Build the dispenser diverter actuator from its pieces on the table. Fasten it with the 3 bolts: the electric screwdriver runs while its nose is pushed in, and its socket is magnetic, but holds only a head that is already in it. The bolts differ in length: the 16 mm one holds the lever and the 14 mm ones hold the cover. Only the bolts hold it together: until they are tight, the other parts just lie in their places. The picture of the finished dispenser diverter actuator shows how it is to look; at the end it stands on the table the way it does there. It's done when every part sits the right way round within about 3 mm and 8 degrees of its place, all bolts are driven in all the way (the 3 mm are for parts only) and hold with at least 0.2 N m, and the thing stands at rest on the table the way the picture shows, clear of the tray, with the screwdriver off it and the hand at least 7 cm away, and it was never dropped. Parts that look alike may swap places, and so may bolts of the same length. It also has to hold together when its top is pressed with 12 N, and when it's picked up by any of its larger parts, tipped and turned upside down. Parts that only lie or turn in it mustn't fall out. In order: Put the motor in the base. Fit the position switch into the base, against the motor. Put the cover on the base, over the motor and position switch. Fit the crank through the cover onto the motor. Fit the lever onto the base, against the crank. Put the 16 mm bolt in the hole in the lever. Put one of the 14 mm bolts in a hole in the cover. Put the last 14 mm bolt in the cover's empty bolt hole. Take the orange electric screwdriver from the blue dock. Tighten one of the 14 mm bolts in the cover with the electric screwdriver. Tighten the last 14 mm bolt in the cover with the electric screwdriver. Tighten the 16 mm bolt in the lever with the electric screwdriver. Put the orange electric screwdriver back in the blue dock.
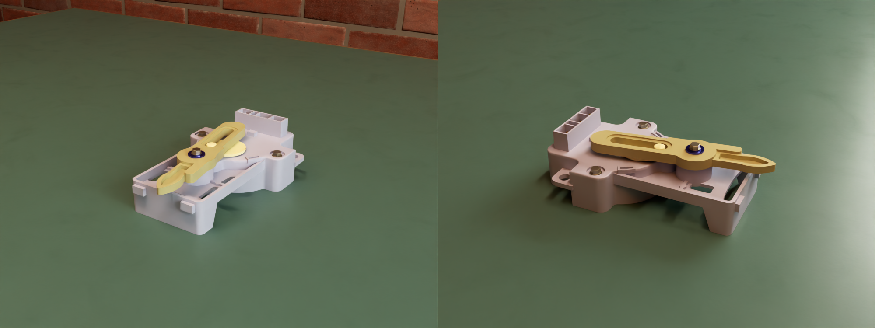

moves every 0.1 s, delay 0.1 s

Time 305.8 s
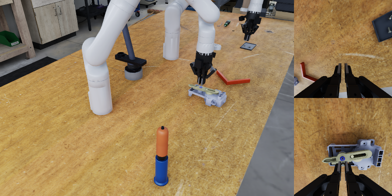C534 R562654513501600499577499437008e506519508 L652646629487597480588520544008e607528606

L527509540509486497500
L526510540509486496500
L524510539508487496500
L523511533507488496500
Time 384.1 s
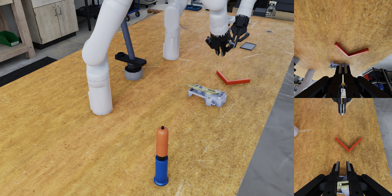C534 R584625529527587541584500445016e498511488 L613636575468581451590509457003e586513605

L475492459491504502500
L475492459491504501500
L475491459491504501500
L476491460491504501500
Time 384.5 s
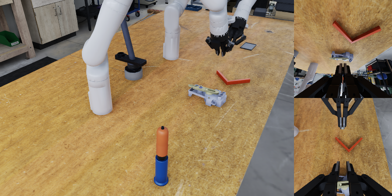C534 R584625529527587541584500445016e498511488 L602632557463574444587505450003e583512603

L477493462491503501500e497501490
L479497466492502501500
L484502472495501501500
L489506479497501500500
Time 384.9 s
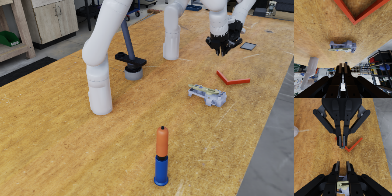C534 R584625529527587541584500445016e498511488 L592630542459566437584501446003e581512599

L493507487
L496506493499500500500
L499503497
hold
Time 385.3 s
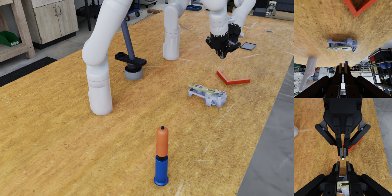C534 R584625529527587541584500445016e498511488 L589632537459565436584500446003e582513596

L500500500
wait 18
R501502501
R501504503
R502507505
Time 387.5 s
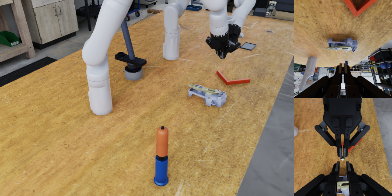C534 R585626529527587541584500445016e498511488 L589633537459565436584500446003e583513596

R503509506
R503509506
R503507506
R502504503
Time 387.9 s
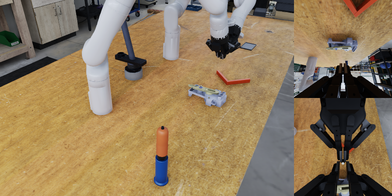C534 R586629531527587541584500446016e501513489 L589633537459565436584500446003e583513596

R501503501
hold
R500502500500500500483
R500502500
hold
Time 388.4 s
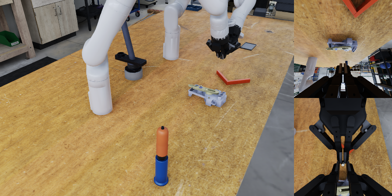C534 R586629532527587542584500446017e502514489 L590633537459565436584500446003e583513596

hold
hold
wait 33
L499499500500500500514
L499499500500500500508
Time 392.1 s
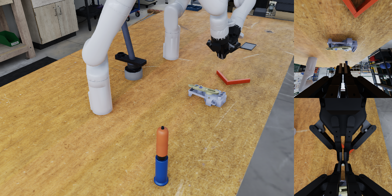C534 R586629532527587542584500446008e502514489 L590633537459565436584500446003e583513596

hold
R501502500500500500500
L499500500
L500501501
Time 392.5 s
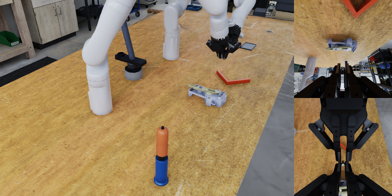C534 R586630532527587542584500446008e502514489 L590633537459565436584500446014e583513596

L501502504
L503503508
R500501499499500500500 L507503512
R499502497498500501500 L511500515
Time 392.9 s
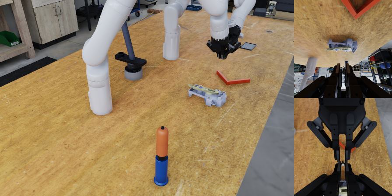C534 R586630532527587542584500446008e502514489 L590633538459565436584500446014e584514597

R498506492496501503500 L514494518
R498511488493502506500 L516488521
R497516482490502508500 L518486523
R496519478487502509500 L522489525
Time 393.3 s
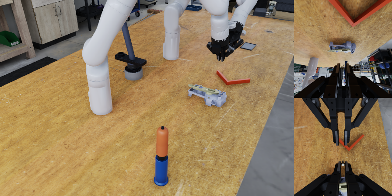C534 R586633529524590536583501444008e503515492 L596631546459565436584500446014e585513600

R495521475485503510500 L525492527
R495520477485503510500 L527496529
R496520479486503509500 L525498528
R496522480487503508500 L523499525
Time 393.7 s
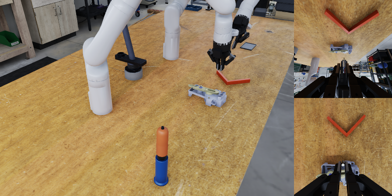C534 R584641519512598518581501441008e509519501 L606627557459565436584500446014e589514605

R496524483489503507500 L518498519
R498524488491502505500 L512500513
R499523492494501503500 L507500507
R499521497
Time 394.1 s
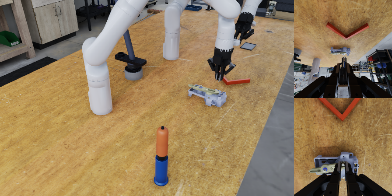C534 R582650512502600502578500438008e515527509 L614627565459565436584500446014e594517608

R499517499499500501500
R500512500
R501506500
hold
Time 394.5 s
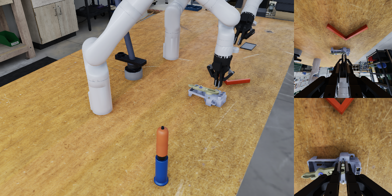C534 R582657511500600500578500438008e519531511 L615627566459565436584500446014e594517608

hold
hold
hold
hold
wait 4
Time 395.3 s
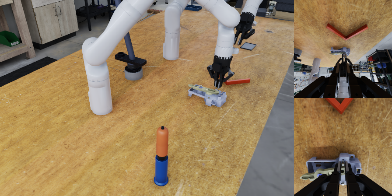C534 R582658511500600500578500438008e519531511 L615627566459565436584500446014e594517608

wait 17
R500501500
R500501499
R499502499
R499502499
R500503500
hold
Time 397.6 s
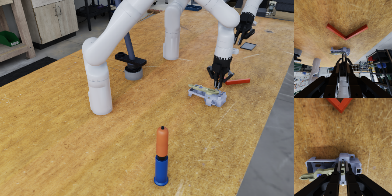C534 R582659511500600500578500438008e519531511 L615627566459565436584500446014e594517608

R501503500
R501502501
R500503501
hold
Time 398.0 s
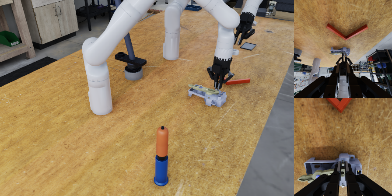C534 R582660511500600500578500438008e520532511 L615627566459565436584500446014e594517608

R500502499
R501501499
R501501501
hold
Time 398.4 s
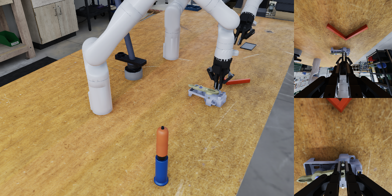C534 R582660511500600500578500438008e520532511 L615627566459565436584500446014e594517608

R499501502
R499501500
R499501498
R500501498
